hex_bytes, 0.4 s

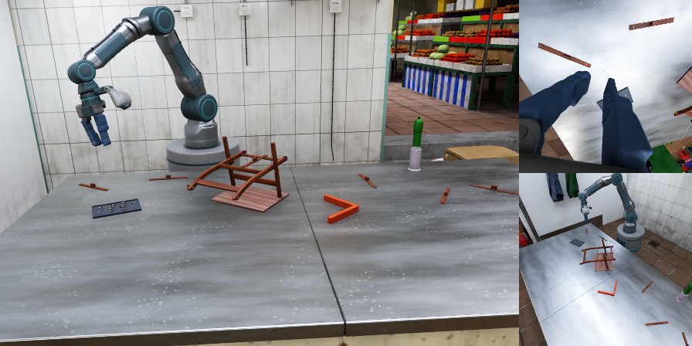R -559 356 1440, 21 98 -7, 92 -22 -33, 26. Base. Camera 534, -1 32 95, 100 3 0

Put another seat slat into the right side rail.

77749FA9C8077B99A7B75800800800
